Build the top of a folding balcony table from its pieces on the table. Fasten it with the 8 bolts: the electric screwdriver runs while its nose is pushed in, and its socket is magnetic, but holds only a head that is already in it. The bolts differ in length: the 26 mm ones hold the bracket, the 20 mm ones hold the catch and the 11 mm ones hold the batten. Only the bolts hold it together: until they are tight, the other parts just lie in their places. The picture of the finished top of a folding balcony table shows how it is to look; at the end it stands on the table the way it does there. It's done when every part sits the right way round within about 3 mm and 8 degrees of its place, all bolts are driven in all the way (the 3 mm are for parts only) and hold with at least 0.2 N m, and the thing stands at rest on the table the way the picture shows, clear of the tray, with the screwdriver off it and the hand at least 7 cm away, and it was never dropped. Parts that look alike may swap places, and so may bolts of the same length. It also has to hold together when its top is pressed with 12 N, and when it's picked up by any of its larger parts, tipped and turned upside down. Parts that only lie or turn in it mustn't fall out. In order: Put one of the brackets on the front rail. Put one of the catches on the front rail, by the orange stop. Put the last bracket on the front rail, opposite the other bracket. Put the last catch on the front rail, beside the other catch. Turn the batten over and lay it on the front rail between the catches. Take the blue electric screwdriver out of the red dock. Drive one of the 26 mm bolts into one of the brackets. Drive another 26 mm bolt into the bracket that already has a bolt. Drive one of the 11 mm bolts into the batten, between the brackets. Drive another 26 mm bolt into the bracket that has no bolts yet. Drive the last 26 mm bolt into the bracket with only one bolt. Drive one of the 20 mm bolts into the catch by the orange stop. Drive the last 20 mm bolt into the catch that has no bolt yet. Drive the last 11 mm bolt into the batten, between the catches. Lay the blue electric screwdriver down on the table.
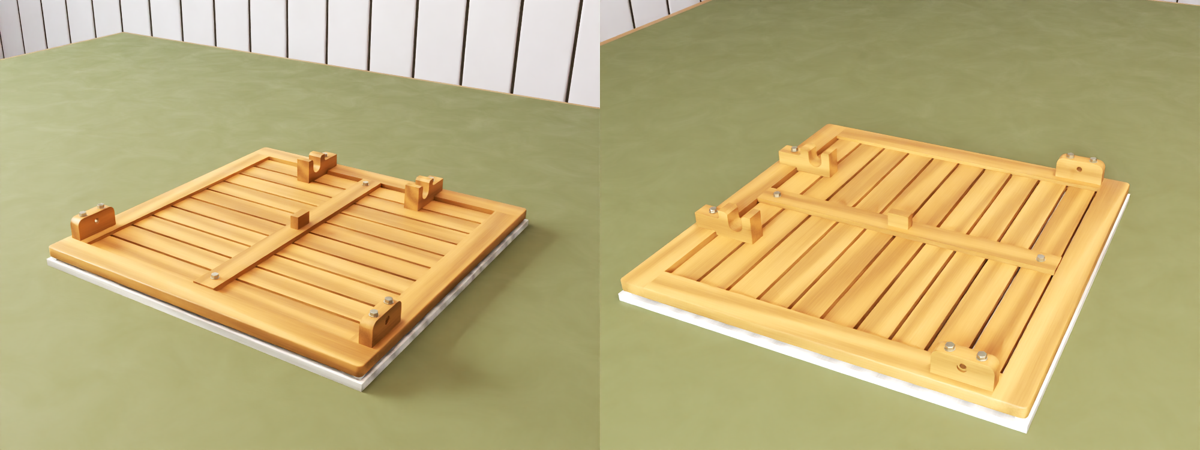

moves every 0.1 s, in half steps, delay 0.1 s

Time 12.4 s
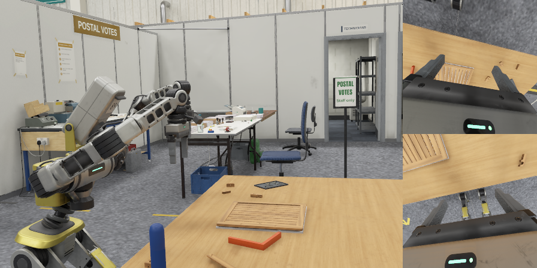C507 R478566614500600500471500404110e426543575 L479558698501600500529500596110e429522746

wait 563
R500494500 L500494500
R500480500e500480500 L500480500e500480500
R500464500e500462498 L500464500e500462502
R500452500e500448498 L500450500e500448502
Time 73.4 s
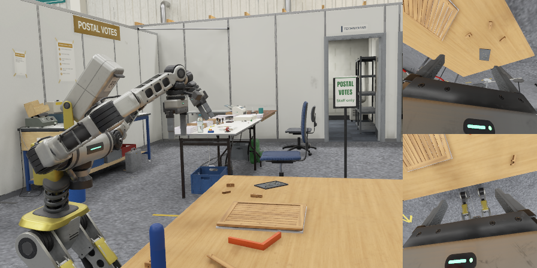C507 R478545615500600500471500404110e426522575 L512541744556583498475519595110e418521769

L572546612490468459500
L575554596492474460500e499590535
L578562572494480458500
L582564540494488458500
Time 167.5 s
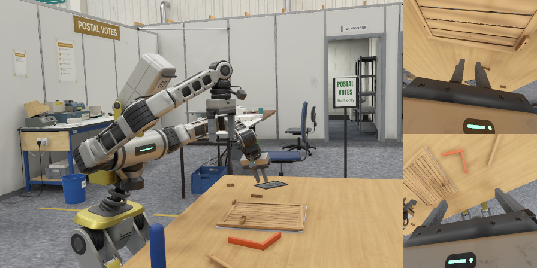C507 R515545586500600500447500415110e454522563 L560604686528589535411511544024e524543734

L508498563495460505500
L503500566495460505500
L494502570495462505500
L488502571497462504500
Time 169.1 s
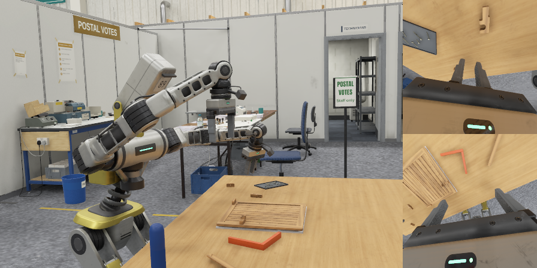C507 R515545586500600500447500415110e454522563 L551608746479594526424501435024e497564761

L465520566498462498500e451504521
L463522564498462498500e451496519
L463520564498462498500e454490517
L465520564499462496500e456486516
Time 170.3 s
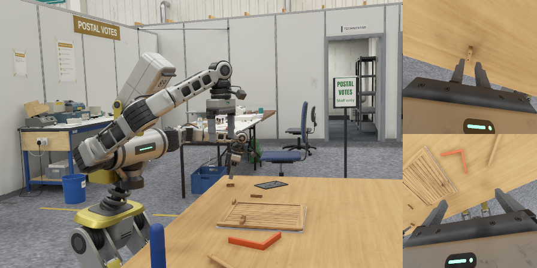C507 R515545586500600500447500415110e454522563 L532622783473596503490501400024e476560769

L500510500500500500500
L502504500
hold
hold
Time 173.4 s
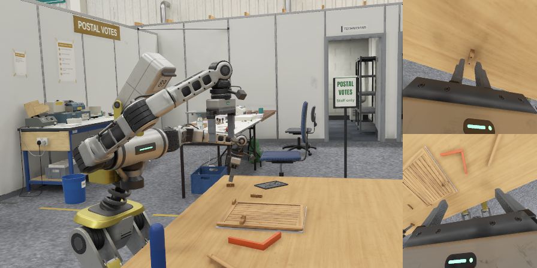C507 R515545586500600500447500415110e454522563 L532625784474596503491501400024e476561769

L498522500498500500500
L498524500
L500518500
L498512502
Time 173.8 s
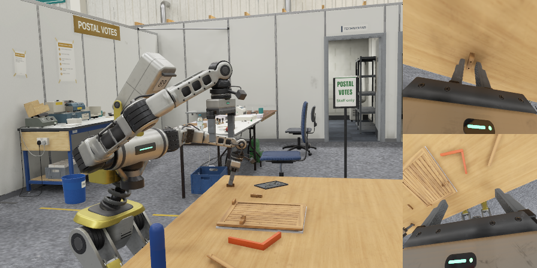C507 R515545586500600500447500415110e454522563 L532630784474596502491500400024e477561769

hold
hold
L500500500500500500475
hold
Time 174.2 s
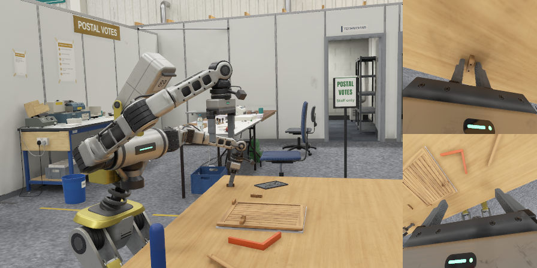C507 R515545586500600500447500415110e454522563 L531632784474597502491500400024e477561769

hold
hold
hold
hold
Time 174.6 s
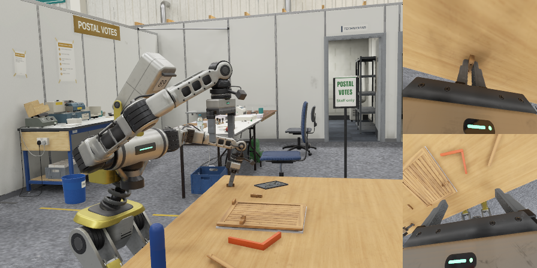C507 R515545586500600500447500415110e454522563 L531632784474596502491500400010e477561769

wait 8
L500498500
L500494500
L500486502
L500478500
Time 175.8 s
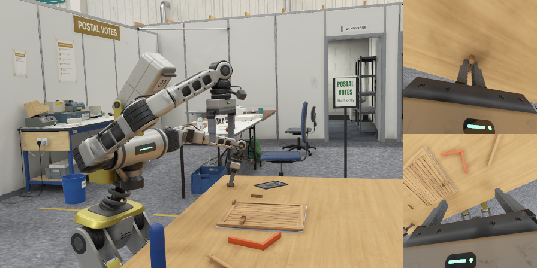C507 R515545586500600500447500415110e454522563 L531631784474596502491500400010e477561769

L503472493500498500500
L510470480500494500500
L522474461500488500500
L533480443500480500500
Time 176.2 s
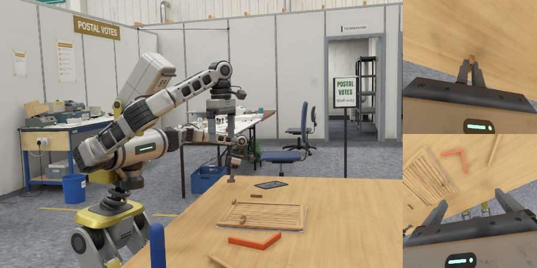C507 R515545586500600500447500415110e454522563 L534624780474597501496500400010e477560769

L542484429500474500500
L550486420500470500500e543506488
L553488415498470500500
L554490409498468500500
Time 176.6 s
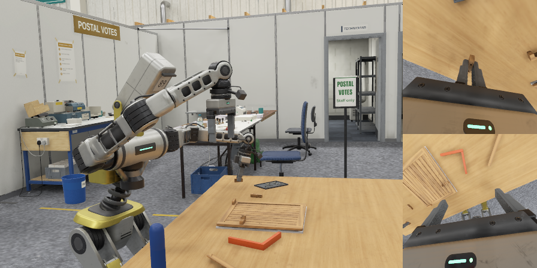C507 R515545586500600500447500415110e454522563 L542621766475597497514500401010e483560768

L554488409500468500500
L556488409500468500500
L556492411500468500500
L554496411500468500500
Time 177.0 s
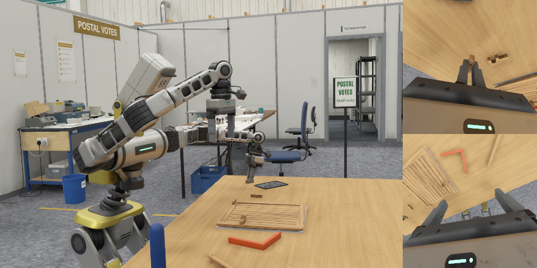C507 R515545586500600500447500415110e454522563 L554619746476597491537500407010e494559763

L554498411500468500500
L553496408500468500500
L551496408500468500500
L550496410498468500500
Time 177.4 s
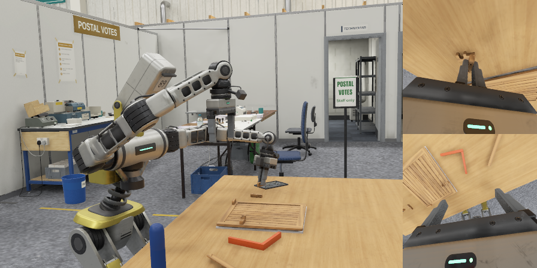C507 R515545586500600500447500415110e454522563 L566618724479597485560501420010e509559754

L554496411498468498500
L556498409500468498500
L557498407500468500500
L557500405500470500500
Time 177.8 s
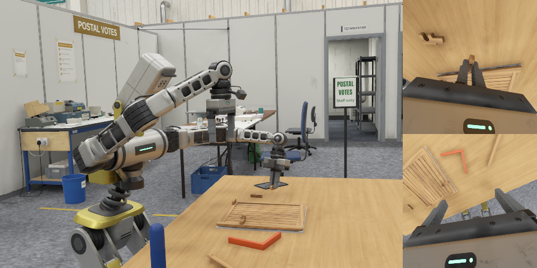C507 R515545586500600500447500415110e454522563 L578618705484597480577500436010e520559742

L557500405500470500500e549494428
L555500407500468500500
L552502410500468498500
L552506412500470498500
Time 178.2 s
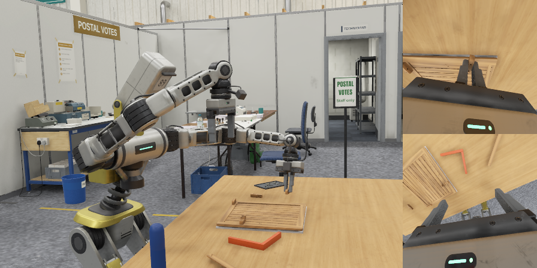C507 R515545586500600500447500415110e454521562 L590618685488597477589500455010e530558726

L547508424500474498500
L541514437500478500500
L526522460500484500500
L512526478500492498500
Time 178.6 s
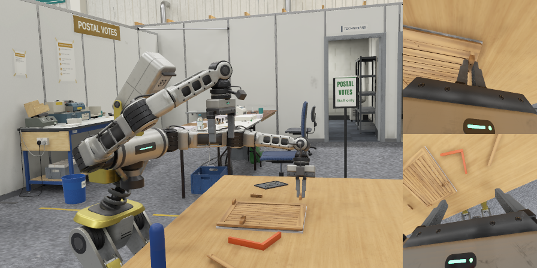C507 R515545586500600500447500415110e454521562 L598621671492597476596501470010e535561710

L506522491500496498500
L503514496
L500506498
hold
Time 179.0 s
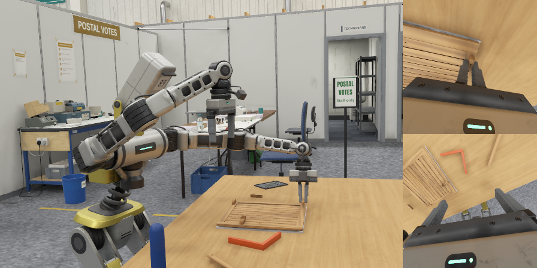C507 R515545586500600500447500415110e454521562 L599624670493597476596500472010e535562708

hold
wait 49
L500502500
hold
L500504498
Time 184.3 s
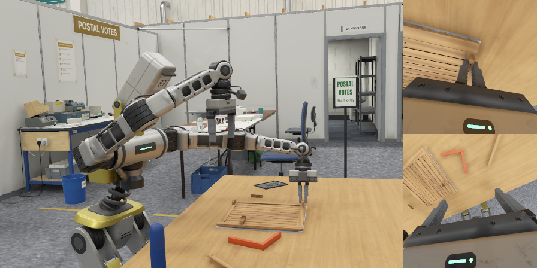C507 R515545586500600500447500415110e454521562 L599625670493597476596500472010e535562708

L500504500500498502500
L500506500
L500508500
L500506500
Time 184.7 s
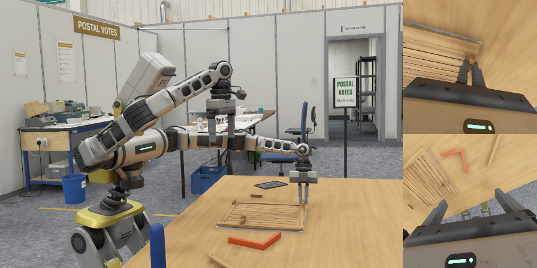C507 R515545586500600500447500415110e454521562 L599626670492597476596501473010e535563707

L500506500
L500506500
hold
L500502500
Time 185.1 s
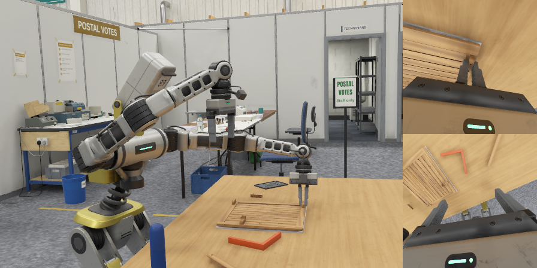C507 R515545586500600500447500415110e454521562 L599627670493597475596501473010e535564707

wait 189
L500502500500500500514
hold
hold
hold
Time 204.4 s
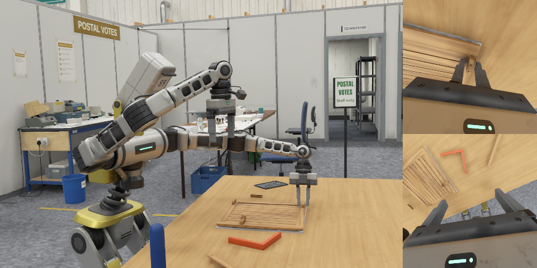C507 R515545586500600500447500415110e454521562 L598627670492597475596501473024e535564707

hold
L500494498
L500488500
L500476502
L499466504
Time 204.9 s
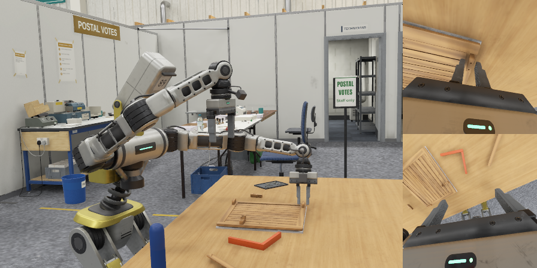C507 R515545586500600500447500415110e454521562 L598626670493597476596501473024e535563707

L497458507498502502500
L491456517497502504540
L479464535494504509540
L468474551489506512540
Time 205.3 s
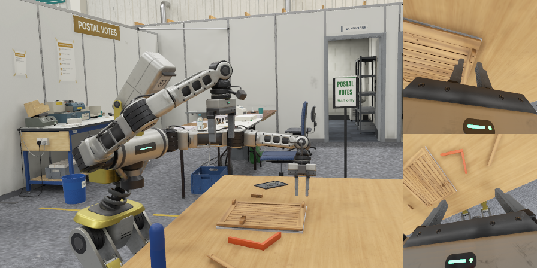C507 R515545586500600500447500415110e454521562 L597617672491596474596502472044e535560711

L454484567485508515500
L447490575482508517500
L445494583482510517500
L447496585480510517500
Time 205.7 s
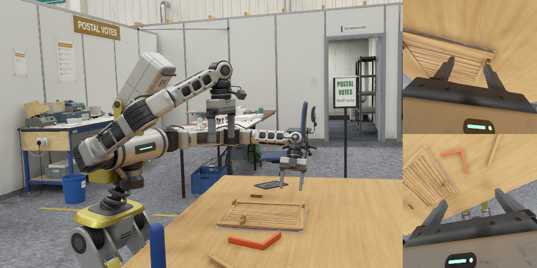C507 R515545586500600500447500415110e454521562 L587614687479591465594509466068e531559724

L447500583479510512500
L449504582480508510500
L446506579480508508500
L442508578479508504500
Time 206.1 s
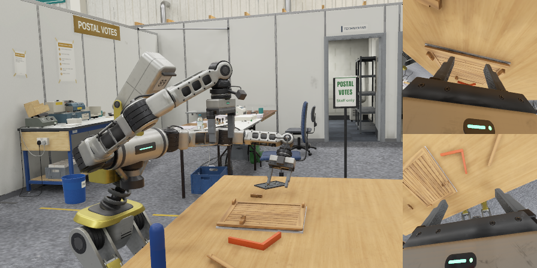C507 R515545586500600500447500415110e454521562 L576614705468583454590511459068e523561738

L438510580479508502500
L440514580480508500500
L450520570482508499500
L462526558484508497500
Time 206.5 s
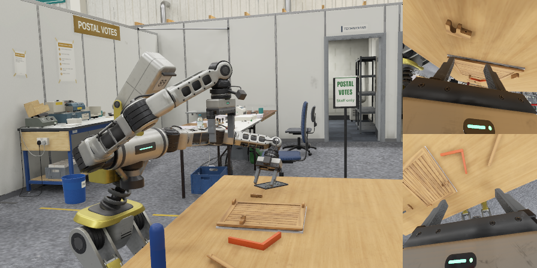C507 R515545586500600500447500415110e454521562 L564616722465574443587505452068e513561750

L474528538488506498500
L486528522
L492522509498500500500
L496516501
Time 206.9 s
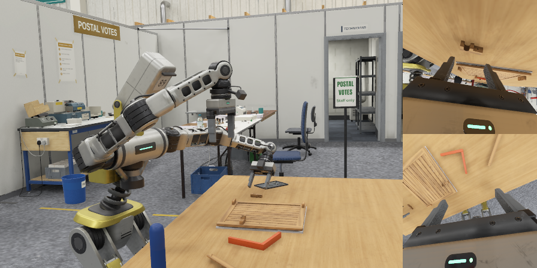C507 R515545586500600500447500415110e454521562 L559622729464571439586500449068e510562752

hold
L500502500
hold
hold
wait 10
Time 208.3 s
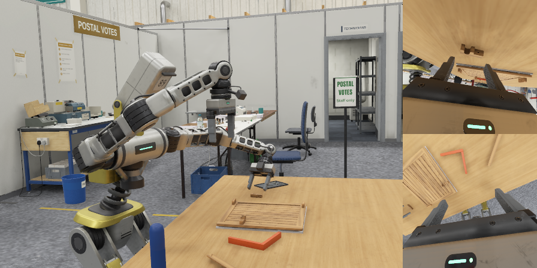C507 R515545586500600500447500415110e454521562 L558623729464571439586500449068e510562752

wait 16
L502506500
L502510502
L500516502
L500522500
L500524498
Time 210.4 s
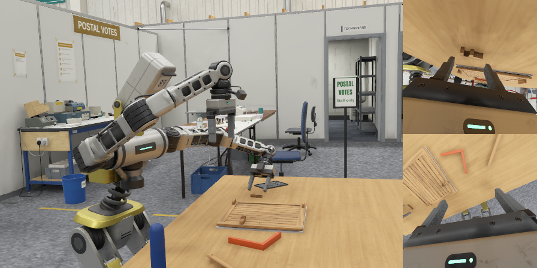C507 R515545586500600500447500415110e454521562 L558626729464571439586500449068e512563751

L500522500
L500516500
L500510500
hold
